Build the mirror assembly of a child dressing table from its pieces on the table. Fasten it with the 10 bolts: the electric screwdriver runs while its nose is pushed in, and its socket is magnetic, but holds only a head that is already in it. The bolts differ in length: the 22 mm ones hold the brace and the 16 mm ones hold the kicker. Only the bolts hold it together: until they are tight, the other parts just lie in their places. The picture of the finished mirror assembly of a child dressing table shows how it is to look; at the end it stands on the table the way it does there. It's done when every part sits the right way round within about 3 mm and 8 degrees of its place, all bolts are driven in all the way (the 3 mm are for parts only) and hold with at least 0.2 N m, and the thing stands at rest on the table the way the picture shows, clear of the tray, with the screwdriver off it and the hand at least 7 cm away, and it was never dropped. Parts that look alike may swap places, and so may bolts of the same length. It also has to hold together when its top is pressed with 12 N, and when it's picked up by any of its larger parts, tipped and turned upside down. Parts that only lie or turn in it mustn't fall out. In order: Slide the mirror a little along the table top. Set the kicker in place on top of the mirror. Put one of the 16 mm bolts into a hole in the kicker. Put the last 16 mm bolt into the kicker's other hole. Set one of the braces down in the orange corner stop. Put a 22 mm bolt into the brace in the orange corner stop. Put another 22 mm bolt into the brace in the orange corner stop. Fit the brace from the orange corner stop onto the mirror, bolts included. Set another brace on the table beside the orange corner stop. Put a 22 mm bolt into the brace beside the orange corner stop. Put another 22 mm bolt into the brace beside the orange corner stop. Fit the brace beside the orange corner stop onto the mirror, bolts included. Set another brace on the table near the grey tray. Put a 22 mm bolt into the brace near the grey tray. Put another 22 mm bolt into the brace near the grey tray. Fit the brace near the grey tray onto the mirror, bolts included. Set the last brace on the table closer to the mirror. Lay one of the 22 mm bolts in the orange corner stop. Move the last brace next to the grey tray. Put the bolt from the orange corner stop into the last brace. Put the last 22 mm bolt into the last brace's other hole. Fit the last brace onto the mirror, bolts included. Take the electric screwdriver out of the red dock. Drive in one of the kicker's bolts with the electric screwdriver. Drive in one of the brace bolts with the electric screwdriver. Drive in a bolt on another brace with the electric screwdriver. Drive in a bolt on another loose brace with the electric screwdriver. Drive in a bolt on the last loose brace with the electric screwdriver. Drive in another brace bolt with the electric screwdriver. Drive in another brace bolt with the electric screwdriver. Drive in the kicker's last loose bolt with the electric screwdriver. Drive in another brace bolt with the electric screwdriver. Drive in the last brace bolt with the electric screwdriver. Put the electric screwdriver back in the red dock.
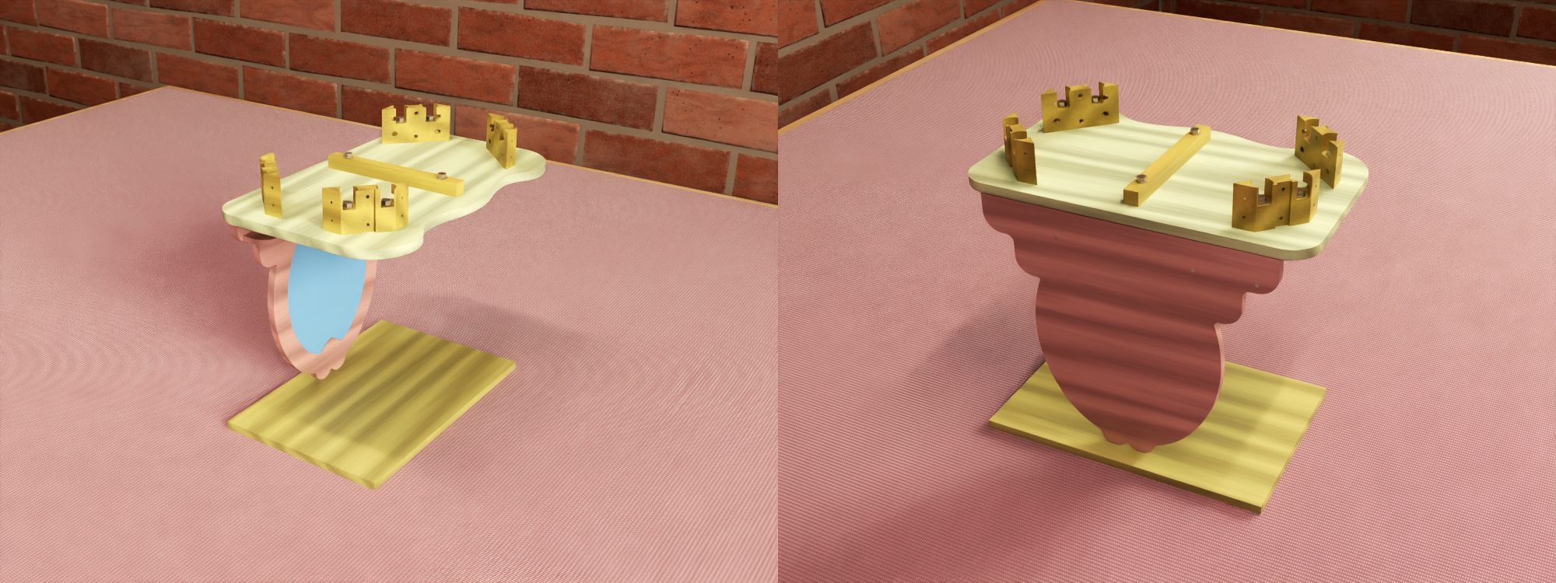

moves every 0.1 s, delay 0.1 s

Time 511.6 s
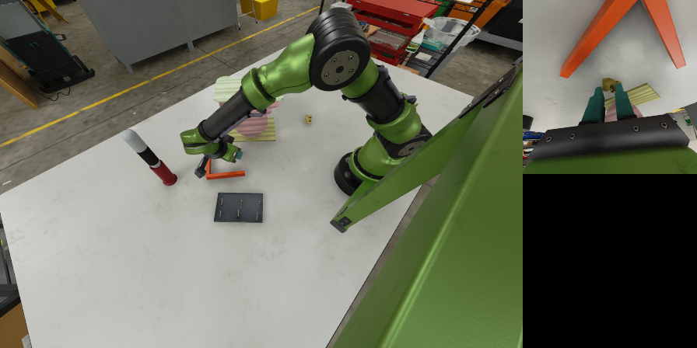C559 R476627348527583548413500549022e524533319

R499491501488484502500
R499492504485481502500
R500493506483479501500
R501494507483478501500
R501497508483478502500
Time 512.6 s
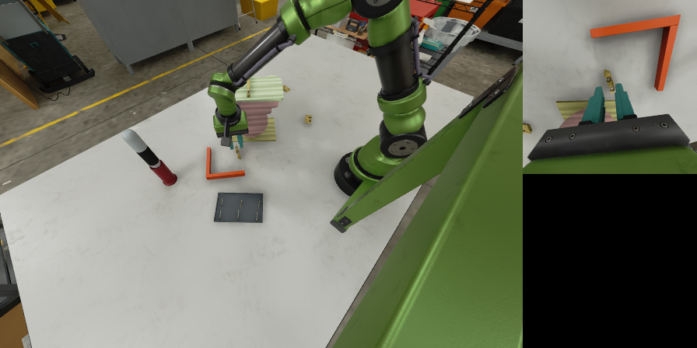C559 R477622352501600507402502479022e539519341

R500511499
R500511500499499500500
R499507500
hold
hold
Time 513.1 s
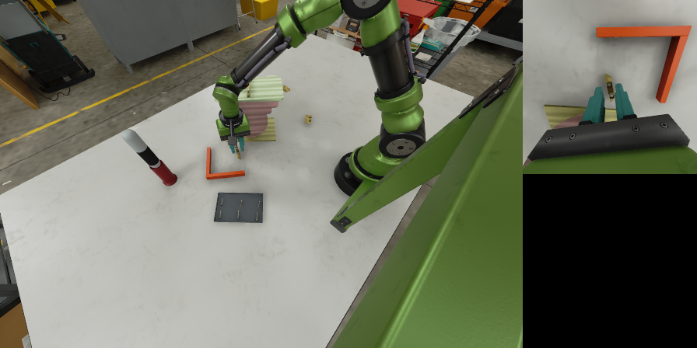C559 R477628352500600500404500471022e537522345

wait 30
R500501500
R500504500
R500508500
R500509500
R500508501
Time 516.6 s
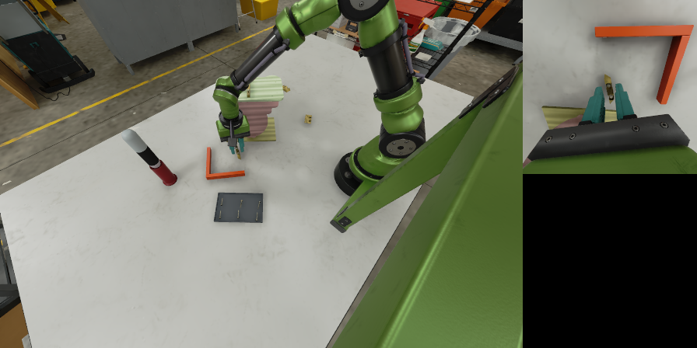C559 R477629352500600500404500471022e536522345

R500505501
hold
hold
R500500500500500500494
hold
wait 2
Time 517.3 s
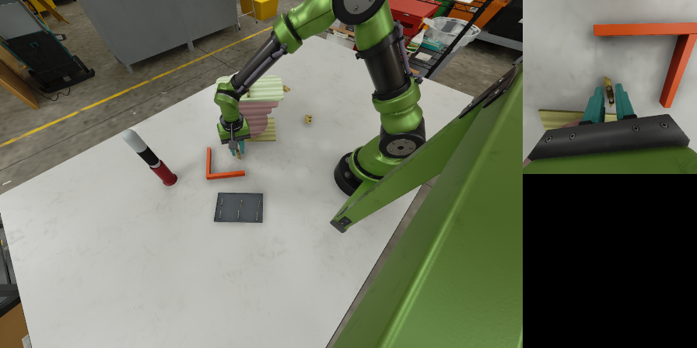C559 R477632353500600500404500471022e535523346

R500500500500500500494
hold
R500500500500500500497
hold
hold
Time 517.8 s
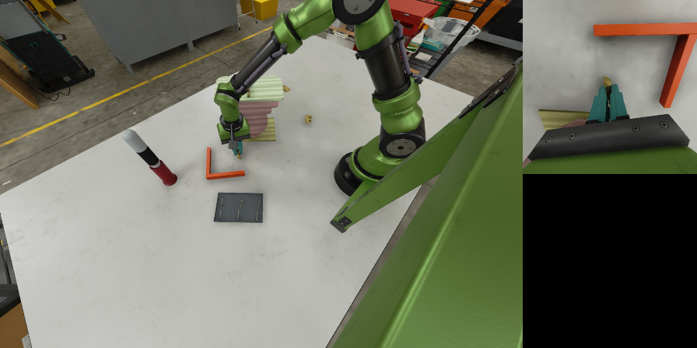C559 R477632353500600500404500471009e535523346

hold
R500500500500500500497
R500500500500500500504
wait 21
R500496500
R500491499
R500483499
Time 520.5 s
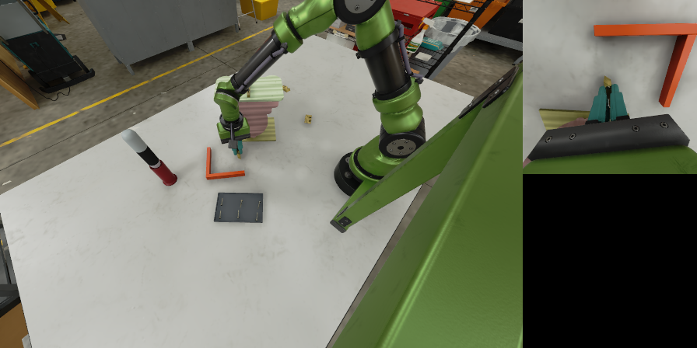C559 R477631353500600500404500471009e536523346

R500474499500502500500
R501465501500507499500
R502457502500512499500
R503452503500516500500
R504449505500518500500
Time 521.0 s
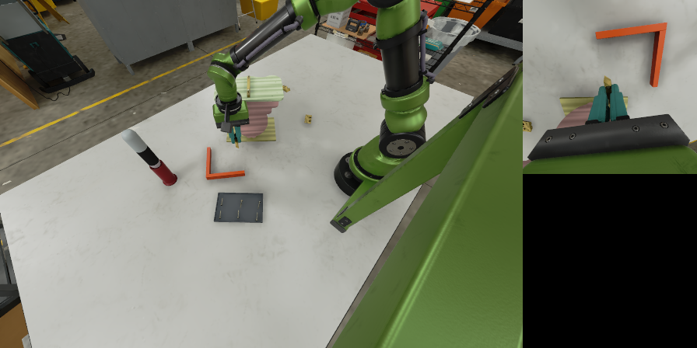C559 R477613353500600500401500483009e543517343

R506449508500518499500
R507449511500518499500
R508450515500518500500
R508452521500518500500
R504458527500518500500
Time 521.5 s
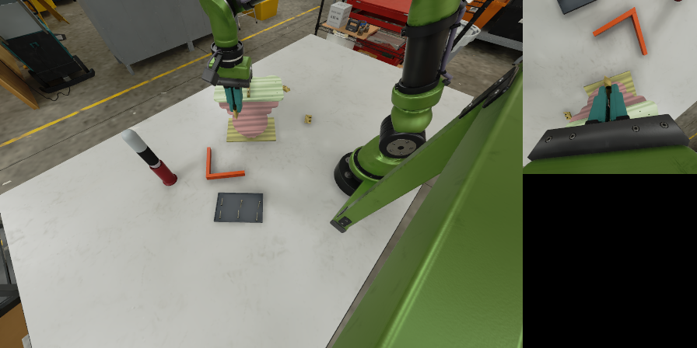C559 R481585359500600500402500517009e553511338

R498466535500517500500
R490478541500517500500
R484490546500518500500
R479500547500518500500
R476508546500517500500
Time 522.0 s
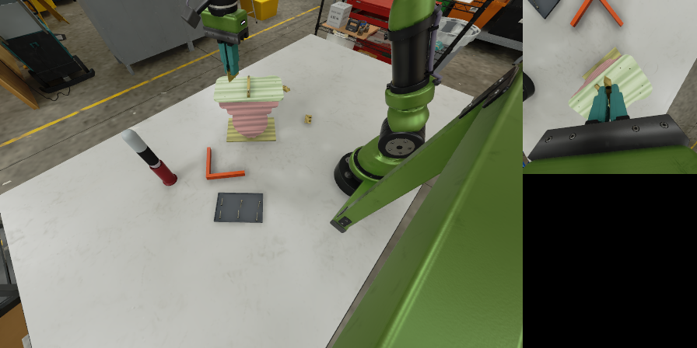C559 R477572380500600500413500549009e548514344

R477514540500515500500
R481517533501513500500
R486518523501509500500
R492519513
R497517505500501501500
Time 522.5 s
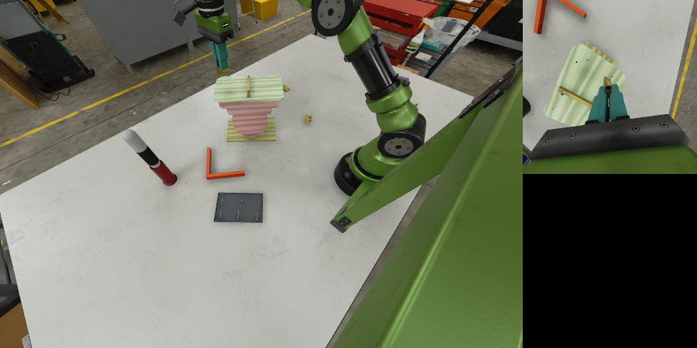C559 R467580397501600500427501568009e533530356

R499513501
R500508500
hold
hold
hold
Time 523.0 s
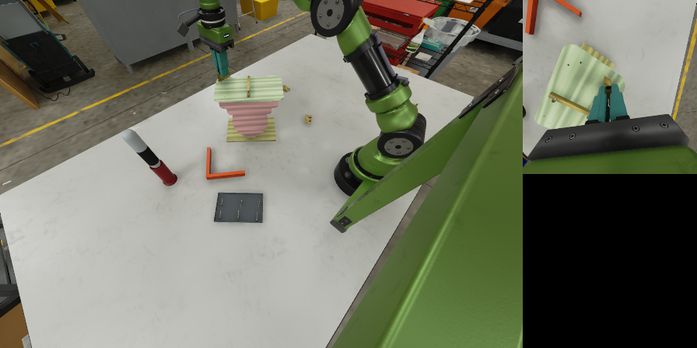C559 R466585398500600500427500568009e533531357

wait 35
R500501500
R500502500
R500502500
R500502500
R500503500
R499503500
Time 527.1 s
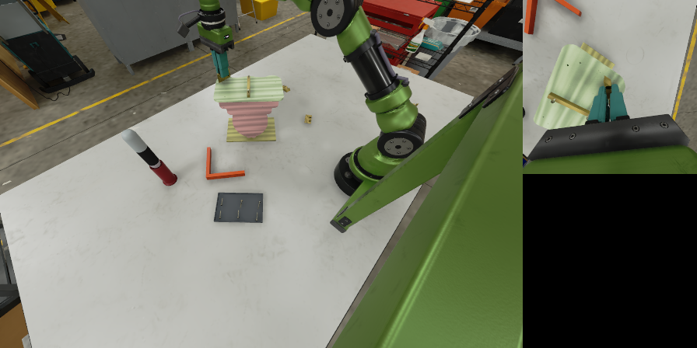C559 R466585398500600500427500568009e533531357

R499502500
R500502501
R502501501
R503501500
R502500498
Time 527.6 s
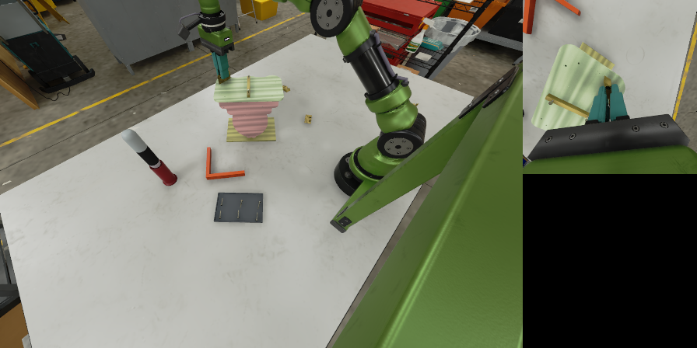C559 R467587398500600500427500568009e533531357

R500500498
R498500499
R498501500
R500501501
hold
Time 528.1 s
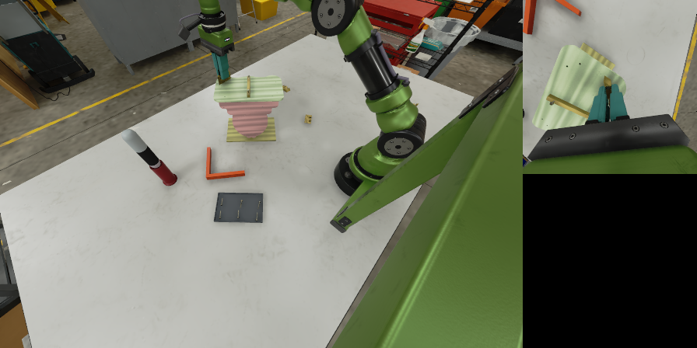C559 R466587397500600500427500568009e533531357

hold
hold
hold
hold
hold
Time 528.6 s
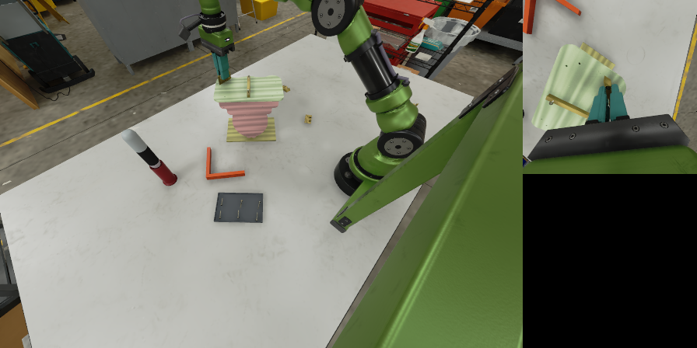C559 R467587398500600500427500568009e533531357

hold
hold
hold
hold
hold
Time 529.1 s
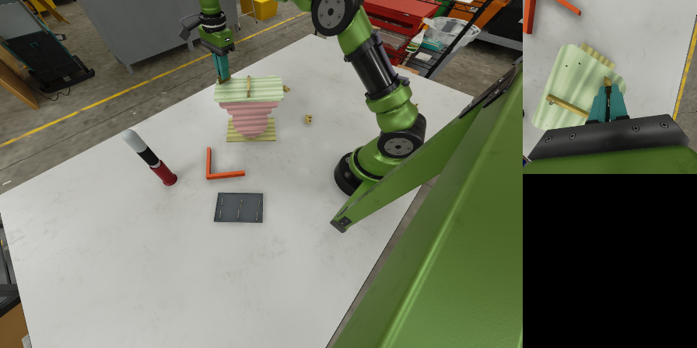C559 R467587398500600500427500568009e533531357

hold
hold
hold
hold
hold
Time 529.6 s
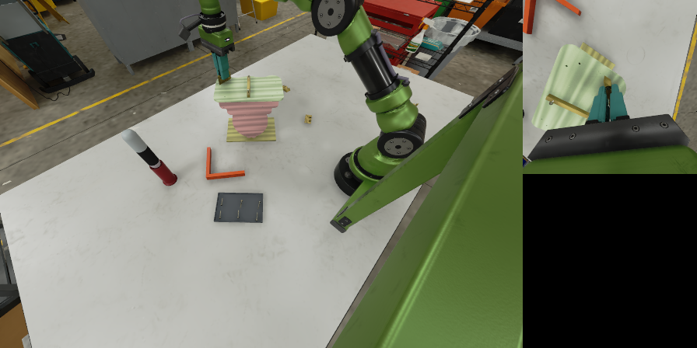C559 R467587398500600500427500568009e533531357

hold
hold
hold
hold
hold
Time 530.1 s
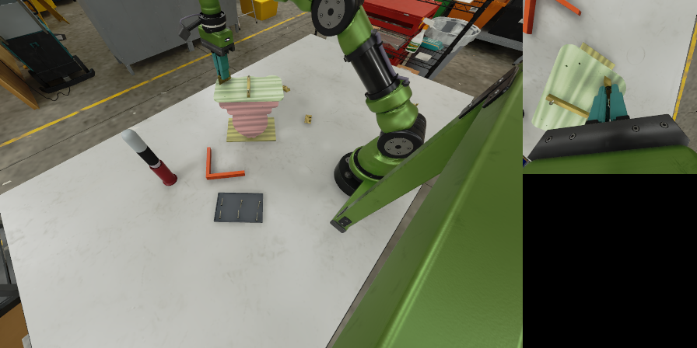C559 R467587398500600500427500568009e533531357

hold
hold
hold
hold
hold
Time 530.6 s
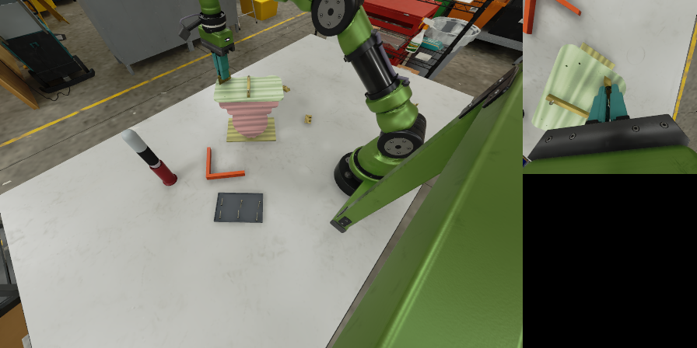C559 R467587398500600500427500568009e533531357

hold
hold
hold
hold
hold
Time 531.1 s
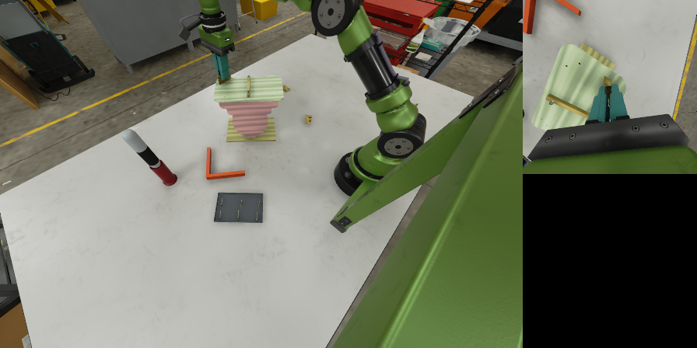C559 R467587398500600500427500568009e533531357

hold
hold
hold
hold
hold
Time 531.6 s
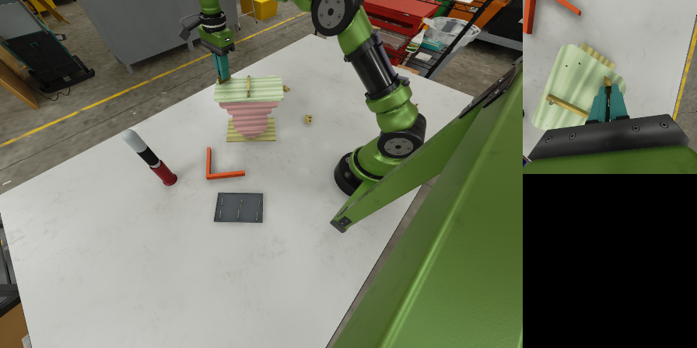C559 R467587398500600500427500568009e533531357

hold
hold
hold
hold
hold
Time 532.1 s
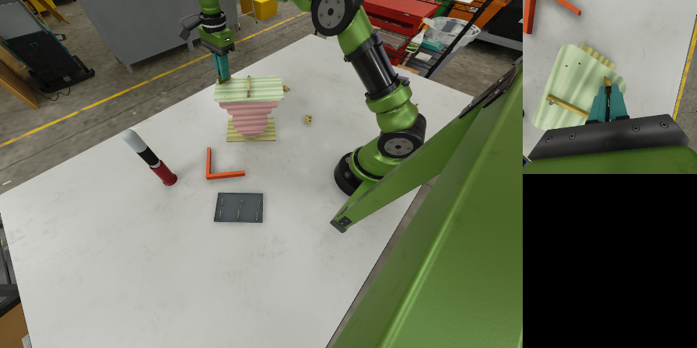C559 R467587398500600500427500568009e533531357

hold
hold
hold
hold
hold
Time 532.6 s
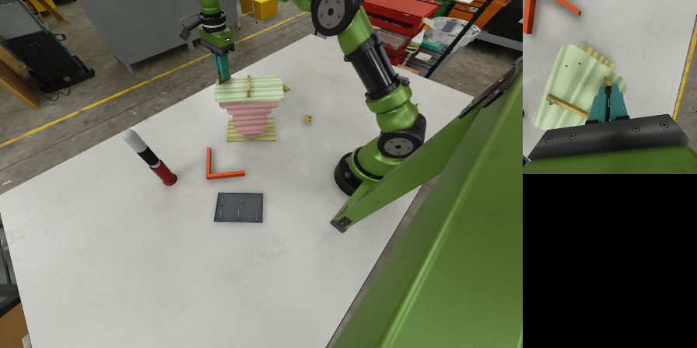C559 R467587398500600500427500568009e533531357

hold
hold
hold
hold
hold
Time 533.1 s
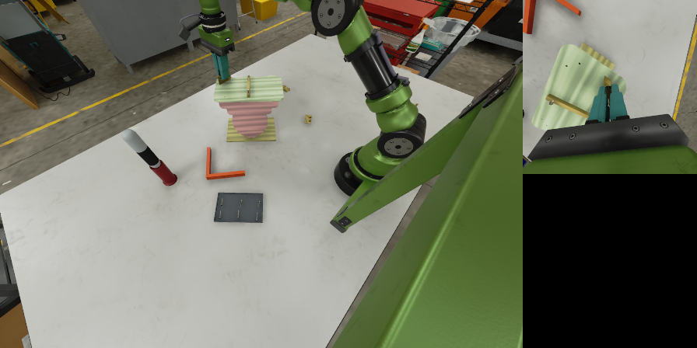C559 R467587398500600500427500568009e533531357

hold
hold
hold
hold
hold
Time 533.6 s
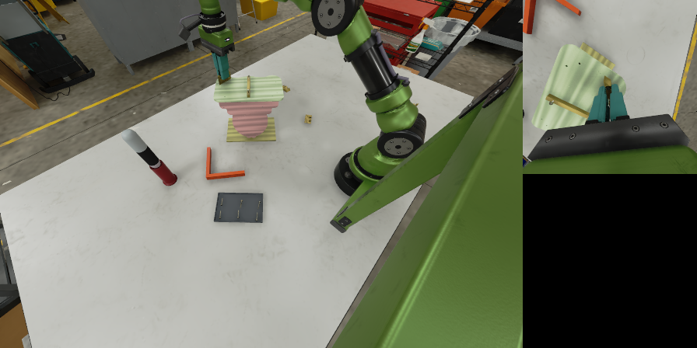C559 R467587398500600500427500568009e533531357

R500500500500500500514
R500500500500500500509
hold
hold
hold
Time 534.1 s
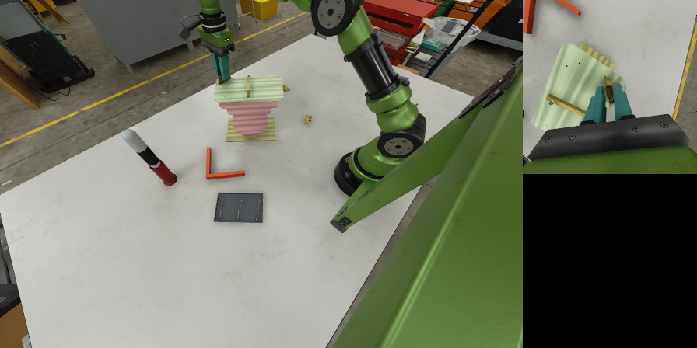C559 R467587398500600500427500568023e533531357

hold
hold
hold
hold
hold
